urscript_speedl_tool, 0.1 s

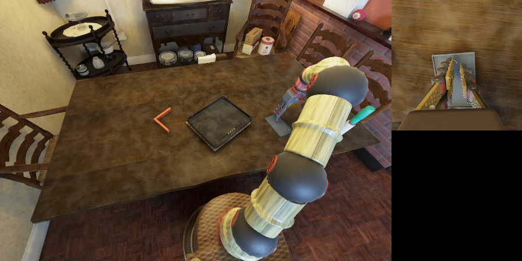R 493 719 622, -10 99 3, 94 9 34, 12. Base. Camera 1528, 0 82 57, 100 0 0

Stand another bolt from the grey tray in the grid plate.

speedl(in_tool([-0.019, 0.006, 0.010, -0.14, -0.15, -1.25]), a=5)
rq_move(232)
set_base([0.000, 0.000, 0.00])
